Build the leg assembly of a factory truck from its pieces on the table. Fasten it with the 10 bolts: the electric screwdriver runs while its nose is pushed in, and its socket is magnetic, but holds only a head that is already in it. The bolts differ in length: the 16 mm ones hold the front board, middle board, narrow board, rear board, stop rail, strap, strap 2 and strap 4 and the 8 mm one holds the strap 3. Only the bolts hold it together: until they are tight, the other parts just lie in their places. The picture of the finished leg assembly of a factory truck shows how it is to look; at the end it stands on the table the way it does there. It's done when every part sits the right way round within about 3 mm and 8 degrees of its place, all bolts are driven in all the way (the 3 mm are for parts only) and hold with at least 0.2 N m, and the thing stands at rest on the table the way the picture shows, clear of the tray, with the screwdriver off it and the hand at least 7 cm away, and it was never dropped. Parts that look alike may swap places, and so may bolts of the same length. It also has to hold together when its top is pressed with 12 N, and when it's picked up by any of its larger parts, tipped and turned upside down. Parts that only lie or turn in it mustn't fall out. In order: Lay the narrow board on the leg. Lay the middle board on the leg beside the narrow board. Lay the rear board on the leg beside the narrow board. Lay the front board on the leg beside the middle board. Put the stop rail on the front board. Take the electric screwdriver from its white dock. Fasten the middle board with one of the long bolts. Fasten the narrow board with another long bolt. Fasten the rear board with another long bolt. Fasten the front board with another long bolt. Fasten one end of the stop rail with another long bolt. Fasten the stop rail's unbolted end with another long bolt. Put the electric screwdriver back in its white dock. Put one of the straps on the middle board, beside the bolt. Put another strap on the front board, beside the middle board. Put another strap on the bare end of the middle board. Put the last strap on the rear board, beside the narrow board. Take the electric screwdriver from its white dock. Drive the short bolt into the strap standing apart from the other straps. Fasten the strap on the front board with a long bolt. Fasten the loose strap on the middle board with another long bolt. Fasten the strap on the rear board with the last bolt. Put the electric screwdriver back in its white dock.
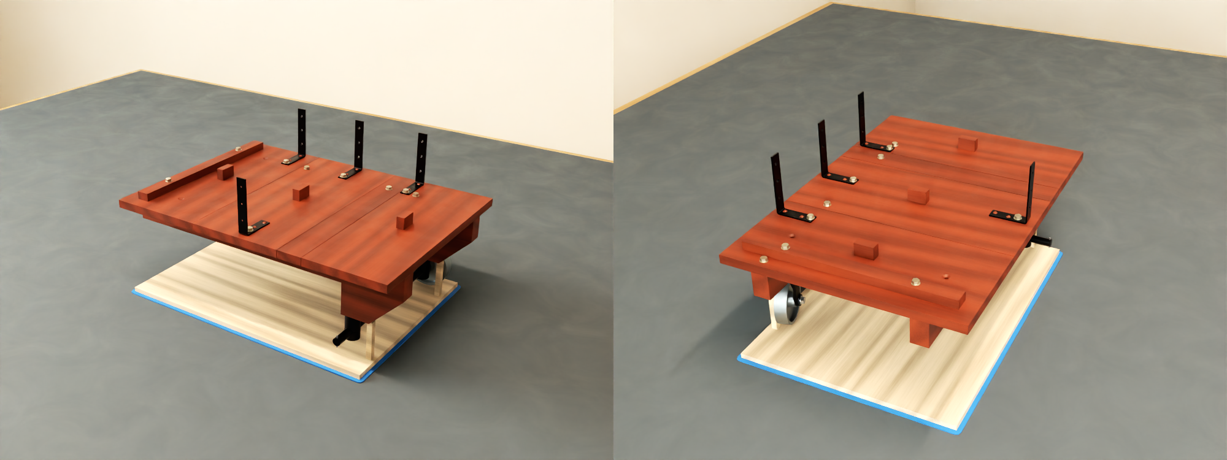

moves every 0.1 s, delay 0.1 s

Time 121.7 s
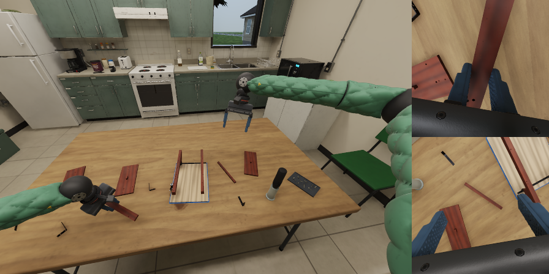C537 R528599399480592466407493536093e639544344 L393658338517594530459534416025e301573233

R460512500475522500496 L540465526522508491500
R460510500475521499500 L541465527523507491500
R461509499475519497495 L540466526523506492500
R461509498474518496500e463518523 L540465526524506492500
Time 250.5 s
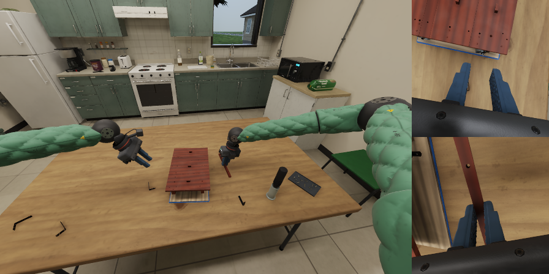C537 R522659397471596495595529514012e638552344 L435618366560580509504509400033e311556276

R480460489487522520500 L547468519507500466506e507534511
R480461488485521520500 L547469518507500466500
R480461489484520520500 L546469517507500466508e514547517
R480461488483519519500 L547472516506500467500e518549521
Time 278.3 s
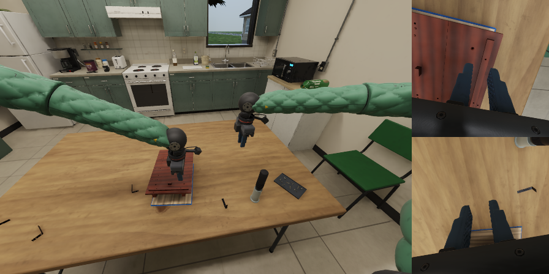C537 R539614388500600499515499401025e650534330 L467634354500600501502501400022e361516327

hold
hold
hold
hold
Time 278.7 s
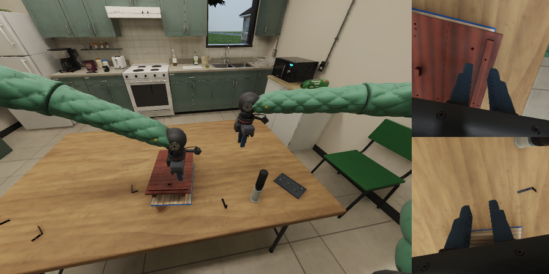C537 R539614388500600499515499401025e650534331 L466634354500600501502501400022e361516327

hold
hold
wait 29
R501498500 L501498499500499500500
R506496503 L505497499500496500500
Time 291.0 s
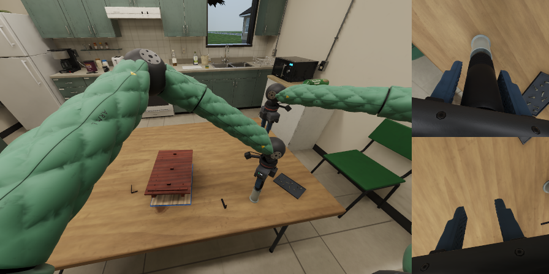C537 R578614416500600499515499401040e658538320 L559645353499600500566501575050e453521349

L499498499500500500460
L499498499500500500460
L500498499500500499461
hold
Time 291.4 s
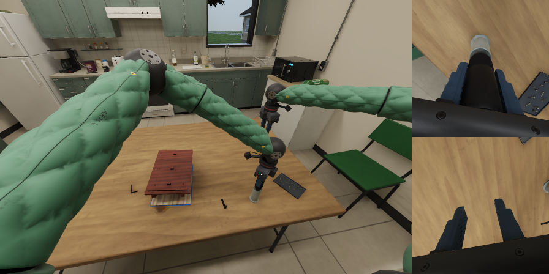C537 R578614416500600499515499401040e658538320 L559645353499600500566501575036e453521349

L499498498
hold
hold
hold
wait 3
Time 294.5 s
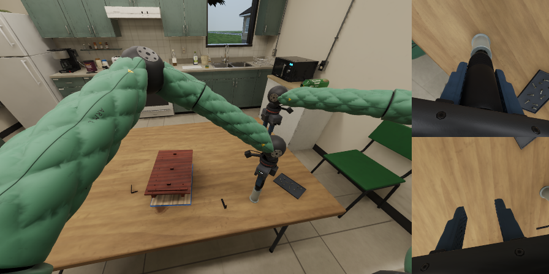C537 R581618411500600499523499403042e662540315 L559640353500600500566501575036e451518348

R525527464501484500500 L500475499
R526529462500483500491 L499477499
R527531462499482500500 L499477500
R527532462500482500500 L499477500
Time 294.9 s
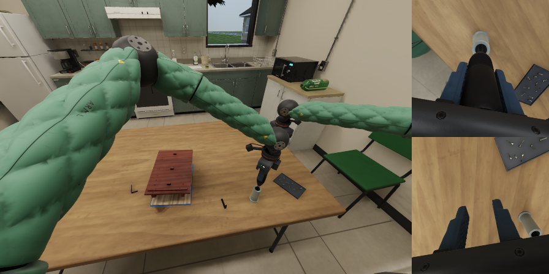C537 R592631396500600499546500411034e671548301 L559631354500600500566500575036e449513347

R526531463500482499500 L498477499
R525531463500482499496 L498476499
R524532464500482500500 L499476499
R525535464500483500500 L499477499
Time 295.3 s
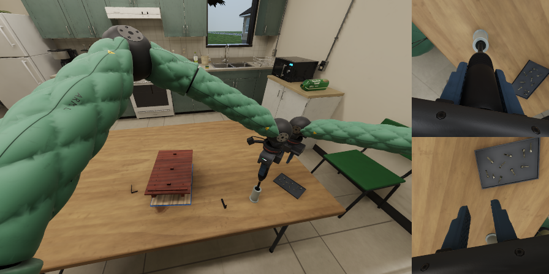C537 R603645382500600500567500426030e678554286 L559622354500600500566500575036e446509346

R524538466500482500500 L499477498
R521540470500483500496 L498475499
R514539478500485500500 L494470501
R510537484500487500500 L486464505
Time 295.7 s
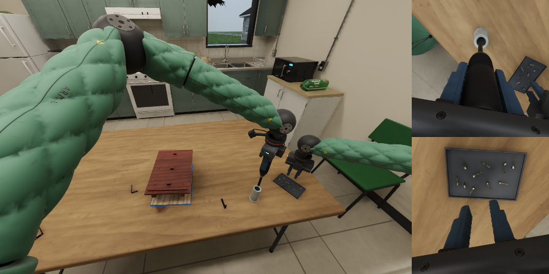C537 R612662370500600500583500444026e681558276 L558613354500600500566500575036e443504345

R504527492500492500500 L473464510
R500516497500497500500 L462468514
R499507499 L454474516
L452480516
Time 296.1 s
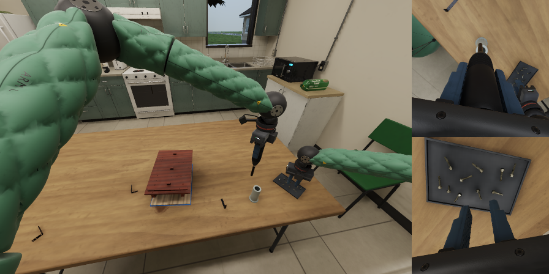C537 R613671368500600499587500451026e681559278 L544600360500600500566500575036e427497342

L450484516
R500498498 L449486517
L448489517
L448491517
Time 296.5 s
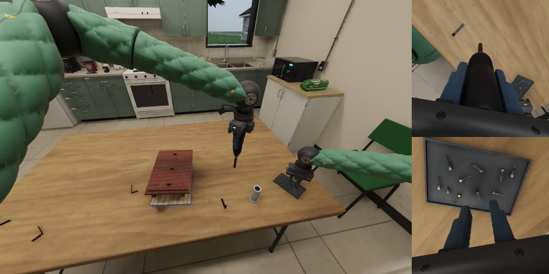C537 R613671368500600500587500450026e682559277 L524595367500600500566500575036e408495339

L447492518
L448492518
L448492519
L449492518
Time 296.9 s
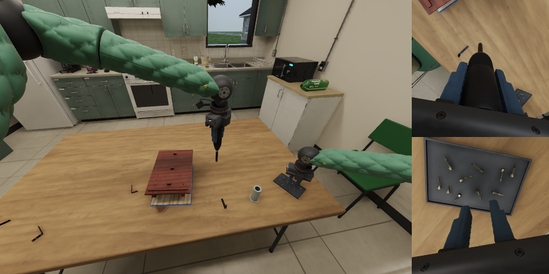C537 R614671368500600499587500450026e682559277 L503593376500600500566500575036e389496334

L454493516e473505491
L462494513
L473495509
L483497505
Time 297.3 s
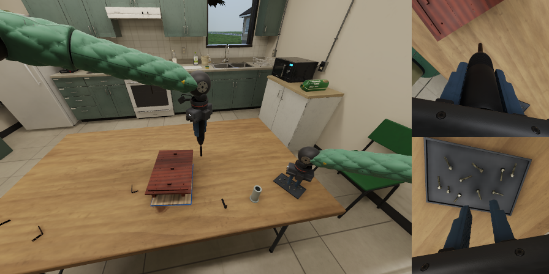C537 R614671368500600499587500450026e682559277 L487592382500600500566500575036e378497329

L492498502
hold
hold
hold
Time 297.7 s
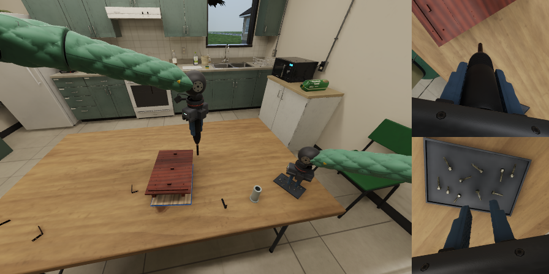C537 R614671368500600499587500450026e682559277 L485592383499600500566501575036e376498329

hold
hold
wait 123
R499500499501499500483
R499505499501498500500
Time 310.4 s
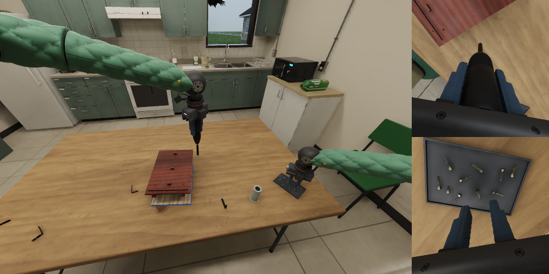C537 R614671368500600500587500451026e682559277 L485592383499600500566500575036e376498329

R499511498500497499500
R499516499500496499500 L499497499
R499518499500496500500
R499515499500497500500
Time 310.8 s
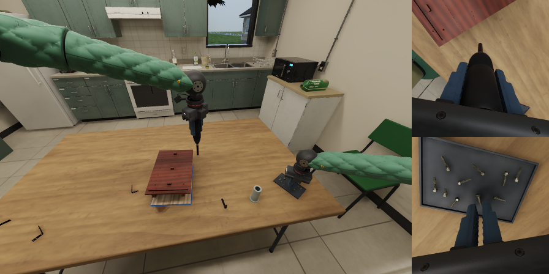C537 R614678368501600500590499455008e681560280 L485592383499600500566500575036e376498329

R499509499
R499504499
R499502499
hold
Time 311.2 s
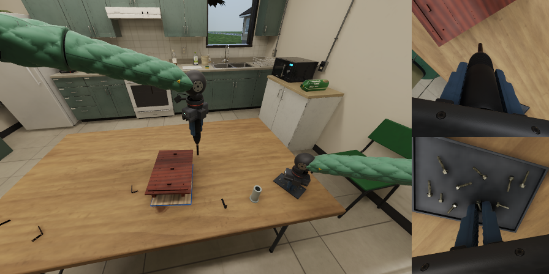C537 R614681368501600500590499456008e681560282 L485592383499600500566500575036e376498329

hold
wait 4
R499500499
R499498499
R499497499
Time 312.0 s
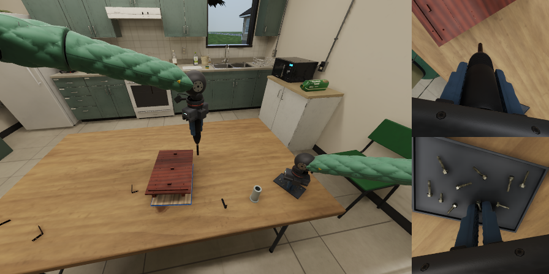C537 R614681368501600500590499456008e681560282 L485592383499600500566500575036e376498329

hold
hold
hold
hold
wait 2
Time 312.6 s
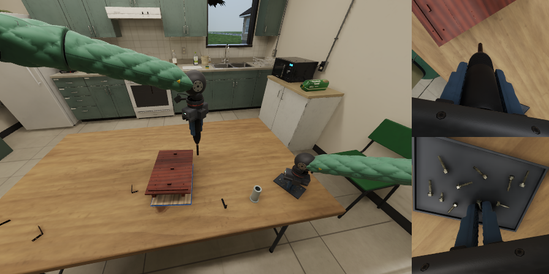C537 R614681368501600500590499456008e681560282 L485592383499600500566500575036e376498329

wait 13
R500498498
hold
hold
R500498499500500500492
hold
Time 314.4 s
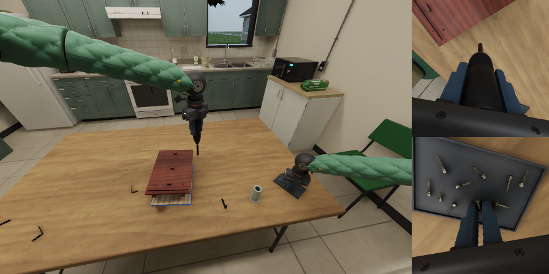C537 R614681368501600500590499456008e681560282 L485592383499600500566500575036e376498329

hold
hold
hold
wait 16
R499493499 L505497499
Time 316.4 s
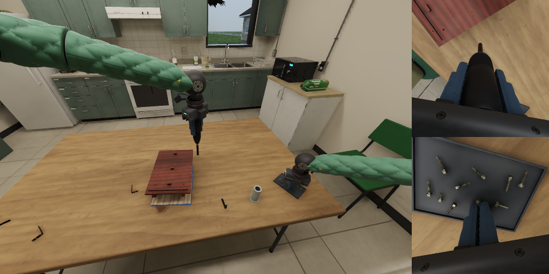C537 R614681368501600500590499456002e681560281 L485592383499600500566500575036e376498329

R499486499500499500500 L512497500
R498479498499496502500 L524497501
R496476498497491504500 L532498503
R488474500495484507500 L534503503
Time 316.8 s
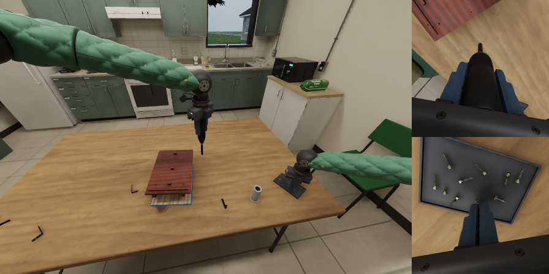C537 R613674367498600498593501462002e682560278 L494592384499600500566501575036e384498333

R479472501494478509500 L530509503
R469473502493475512500e492495523 L518512502
R462474503493472514500 L507511500
R458479504494472515500 L499505499
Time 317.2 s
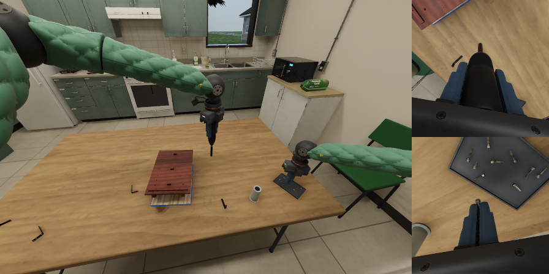C537 R602664369485598486599515496002e679559284 L503598385499600500566501575036e391501337

R457483504495472516500e485499536
R457485504497473518500 Le508505502
R456486504498473520500e483499538 L501497498
R457489504498474520500
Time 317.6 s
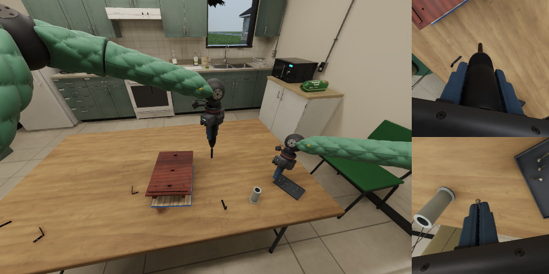C537 R585658370469591471586539532002e675559296 L503598385499600500566501575036e393501337

R456484507500475520500
R456489505501476521500
R456488505502477523500
R455488505502477524500e477511536
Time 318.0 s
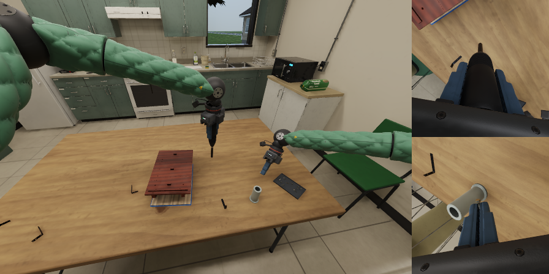C537 R567653374456580459554560558002e668560308 L503598385499600500566500575036e393501337

R455489505503478525500 L499497498e506506503
R455489506505479525500
R457489506505481526500
R455492505506482527500
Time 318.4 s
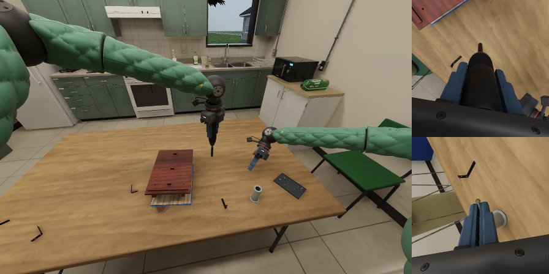C537 R548649377444564447510568573002e659564321 L503597385499600500566500575036e393499336

R457491505506483527500
R457490505507485528500
R457490505508486529500
R457491505509487529500
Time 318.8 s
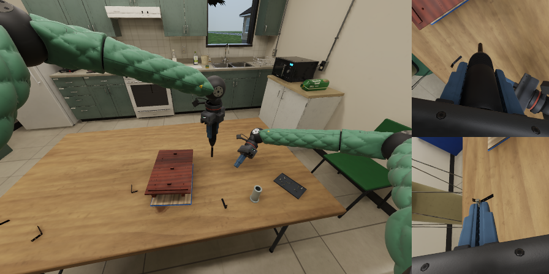C537 R531645379435545439467555576002e650574330 L503597384499600500566500575036e393499336

R457491505509489529500e468532523
R457491505508491529500
R458491506509492529500
R462492505508494527500
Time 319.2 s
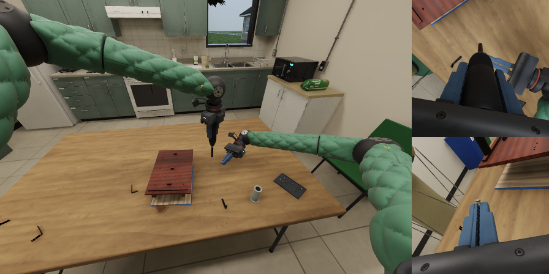C537 R513643383430525433438525575002e639587337 L503597384499600500566500575036e393499336

R468492504507496523500e471528514
R478494502505497516500
R486496501503499510500
R493497500502500505500
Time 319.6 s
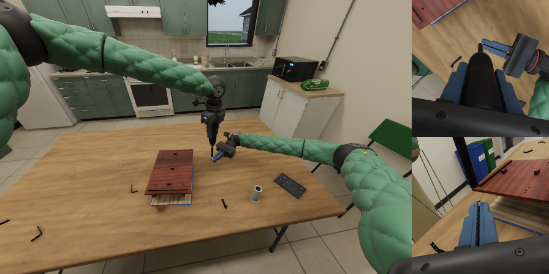C537 R503641384428513431431503572002e632595340 L504597384500600500566500575036e394499336

R497498500501500502500
hold
hold
hold
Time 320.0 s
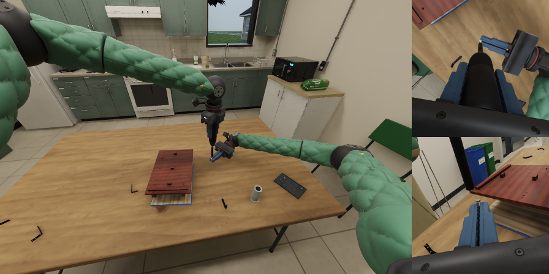C537 R503640385428512431431501572002e631595340 L504597384499600500566500575036e394499336

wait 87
L499498499
L497503500
L496507500
L496508500
R499497499 L498506499
